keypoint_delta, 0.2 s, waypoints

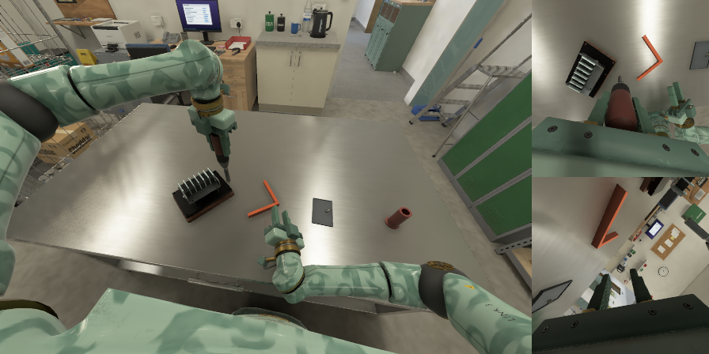R 46 522 287, -8 21 97, -79 -61 7, 34. L -131 337 390, 0 100 -1, 87 0 -50, 37. Base. Head 10 50. Camera 626, 0 77 64, 100 0 0

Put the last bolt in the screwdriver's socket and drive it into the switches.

R512488515518545475554523505 L430500559491500507509500497 B500501501 E497500
